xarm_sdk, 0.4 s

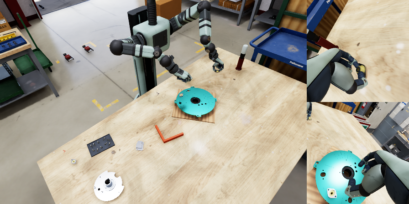R 518 -148 185, -5 25 -97, 91 41 6, 22, tips 14 16 91, 14 64 92, 5 37 63, -8 34 56. L 539 194 81, 6 -24 -97, -51 -84 18, 5, tips 14 -27 90, 15 -51 91, 5 -38 53, -9 -36 47. Base. Camera 1137 -876 983, -56 41 -72, 65 75 -7
right.set_servo_cartesian([517.6, -147.7, 185.1, 176.7, -14.6, 115.1])
right.set_gripper_position(232)
right.move_thumb(13.5, 15.6, 90.8)
right.move_index(13.7, 63.5, 91.7)
right.move_middle(5.0, 36.8, 62.6)
right.move_ring(-8.0, 34.1, 55.7)
left.set_servo_cartesian([539.1, 193.7, 81.5, 169.7, -10.1, -29.7])
left.set_gripper_position(50)
left.move_thumb(14.3, -27.0, 90.1)
left.move_index(15.3, -51.1, 91.0)
left.move_middle(5.3, -37.5, 52.7)
left.move_ring(-8.8, -36.3, 46.9)
base.move(0.0, 0.0, 0.0)

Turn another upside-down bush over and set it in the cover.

right.set_servo_cartesian([526.5, -121.0, 187.6, 172.2, -24.9, 120.0])
right.set_gripper_position(229)
right.move_thumb(13.5, 15.5, 91.1)
right.move_index(13.7, 62.8, 91.7)
right.move_middle(5.0, 36.8, 62.7)
right.move_ring(-8.0, 34.1, 55.8)
left.set_servo_cartesian([539.5, 174.1, 107.3, 156.3, -19.9, -24.4])
left.set_gripper_position(0)
left.move_thumb(15.5, -30.5, 88.6)
left.move_index(16.1, -47.3, 89.7)
left.move_middle(5.4, -37.3, 53.0)
left.move_ring(-8.8, -36.4, 46.9)
